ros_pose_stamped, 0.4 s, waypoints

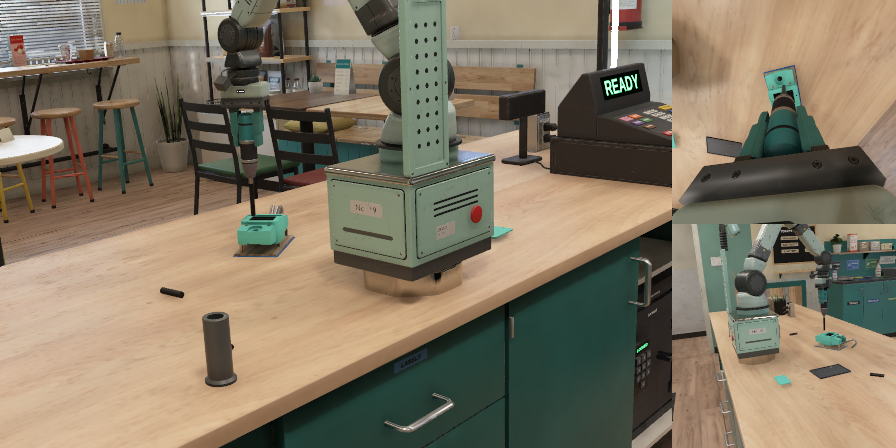R 408 46 252, 0 0 -100, 87 50 1, 36. Camera -1038 1251 552, 68 -69 -26, -72 -69 -5
pose: {position: {x: 0.4075, y: 0.0456, z: 0.2517}, orientation: {x: 0.500, y: 0.866, z: 0.002, w: 0.002}}
gripper: {position: 0.0363}

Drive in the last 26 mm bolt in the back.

pose: {position: {x: 0.3819, y: 0.0291, z: 0.2421}, orientation: {x: 0.500, y: 0.866, z: 0.001, w: 0.001}}
gripper: {position: 0.0002}
